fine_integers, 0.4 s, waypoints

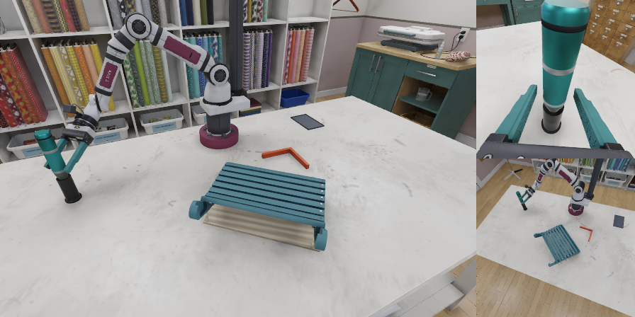R 160 -558 124, 68 -57 -46, -65 -76 0, 60. Camera 926 -336 564, -75 35 -56, 42 91 0
15957,-55848,12432,22702,-8314,13810,5956

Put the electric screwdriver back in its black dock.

11634,-52218,14096,22715,-8314,13805,5956
